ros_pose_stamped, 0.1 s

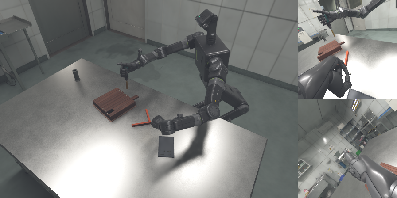R 669 197 292, 12 99 -1, 99 -12 6, 0, tips 65 95 80, 22 44 70, 5 43 71, -11 40 70, -29 46 72. L 464 483 85, -21 -24 -95, -47 87 -12, 0, tips 18 -39 106, 20 -52 108, 6 -44 65, -11 -42 57, -22 -42 52. Base. Camera 638 1269 1059, -9 -73 -68, -99 11 1
right_pose: {position: {x: 0.6695, y: 0.1974, z: 0.2924}, orientation: {x: -0.518, y: -0.488, z: -0.542, w: 0.448}}
right_gripper: {position: 0.0000}
right_thumb: {thumb_x: 0.0655, thumb_y: 0.0949, thumb_z: 0.0799}
right_index: {index_x: 0.0224, index_y: 0.0440, index_z: 0.0705}
right_middle: {middle_x: 0.0050, middle_y: 0.0427, middle_z: 0.0706}
right_ring: {ring_x: -0.0112, ring_y: 0.0401, ring_z: 0.0697}
right_little: {little_x: -0.0289, little_y: 0.0460, little_z: 0.0723}
left_pose: {position: {x: 0.4635, y: 0.4830, z: 0.0847}, orientation: {x: 0.233, y: -0.959, z: 0.093, w: 0.130}}
left_gripper: {position: 0.0000}
left_thumb: {thumb_x: 0.0176, thumb_y: -0.0393, thumb_z: 0.1063}
left_index: {index_x: 0.0198, index_y: -0.0516, index_z: 0.1077}
left_middle: {middle_x: 0.0063, middle_y: -0.0442, middle_z: 0.0645}
left_ring: {ring_x: -0.0105, ring_y: -0.0425, ring_z: 0.0572}
left_little: {little_x: -0.0220, little_y: -0.0417, little_z: 0.0521}
base: {forward: 0.0000, left: 0.0000, turn_left: 0.000}

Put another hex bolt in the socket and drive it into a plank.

right_pose: {position: {x: 0.6556, y: 0.1993, z: 0.3083}, orientation: {x: -0.504, y: -0.506, z: -0.534, w: 0.453}}
right_thumb: {thumb_x: 0.0643, thumb_y: 0.0955, thumb_z: 0.0800}
right_index: {index_x: 0.0223, index_y: 0.0447, index_z: 0.0674}
right_middle: {middle_x: 0.0050, middle_y: 0.0434, middle_z: 0.0667}
right_ring: {ring_x: -0.0114, ring_y: 0.0411, ring_z: 0.0665}
right_little: {little_x: -0.0291, little_y: 0.0462, little_z: 0.0710}
left_pose: {position: {x: 0.4791, y: 0.4429, z: 0.0929}, orientation: {x: 0.243, y: -0.942, z: 0.134, w: 0.187}}
left_gripper: {position: 0.0005}
left_thumb: {thumb_x: 0.0176, thumb_y: -0.0424, thumb_z: 0.1049}
left_index: {index_x: 0.0200, index_y: -0.0484, index_z: 0.1055}
left_middle: {middle_x: 0.0063, middle_y: -0.0443, middle_z: 0.0645}
left_ring: {ring_x: -0.0107, ring_y: -0.0426, ring_z: 0.0570}
left_little: {little_x: -0.0216, little_y: -0.0417, little_z: 0.0520}
base: {forward: 0.0000, left: 0.0001, turn_left: 0.000}
